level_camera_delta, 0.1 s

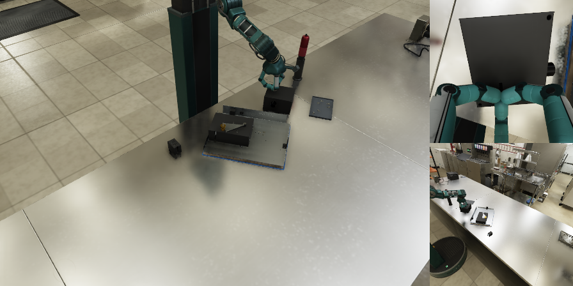R 250 860 1234, 3 100 -3, -79 0 -61, 1, tips 0 -10 135, 7 4 134, -8 5 134. Base. Camera 932, 0 69 72, 100 0 0

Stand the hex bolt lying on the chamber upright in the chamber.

R502499499497485499499t500507496i492495494m511493489 B500500500
